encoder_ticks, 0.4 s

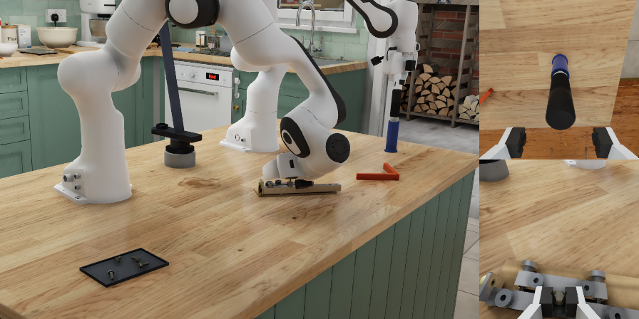R joints 11 41 17 112 42 72 29, 429 -12 823, -74 47 -48, 53 85 3, 11. L joints 17 -10 -56 137 -11 49 -35, 430 666 1015, 0 0 -100, 5 100 0, 62. Camera 1260 -1361 1295, -58 77 -27, 79 61 3
2174,2511,2242,3324,2522,2867,2380,11,2237,1937,1412,3608,1926,2605,1652,62

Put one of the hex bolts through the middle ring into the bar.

2159,2537,2245,3299,2525,2905,2374,0,2237,1937,1412,3608,1926,2605,1651,62
